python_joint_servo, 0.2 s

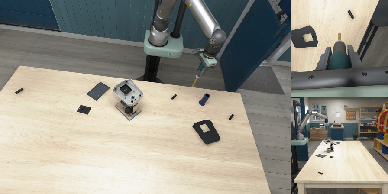R joints -5 25 30 89 -13 69 -73, 518 236 1113, 1 0 -100, -94 -33 -1, 34. Torso joints 549. Base. Camera 1214 -102 1788, -57 4 -82, -7 99 9
arm.servo_j([-0.080, 0.441, 0.518, 1.552, -0.230, 1.203, -1.271])
arm.gripper.move(0.034)
torso.move(0.549)
base.move(0.000, 0.000, 0.000)

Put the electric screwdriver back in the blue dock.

arm.servo_j([-0.186, 0.494, 0.509, 1.508, -0.253, 1.198, -1.122])
arm.gripper.move(0.024)
